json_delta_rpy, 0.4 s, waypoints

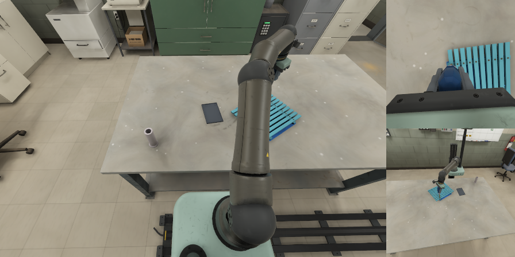R 703 -299 168, 13 -23 -97, -87 -49 0, 33. Base. Camera 4 149 673, 57 -1 -82, -2 -100 0

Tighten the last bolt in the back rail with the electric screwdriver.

{"arm": {"position": {"x": 0.1, "y": 0.0, "z": -4.1}, "rotation": {"roll": 0.2, "pitch": -0.1, "yaw": 0.1}, "grip": 0.21}, "base": {"forward": 0.0, "left": 0.5, "turn_left": 0.0}}
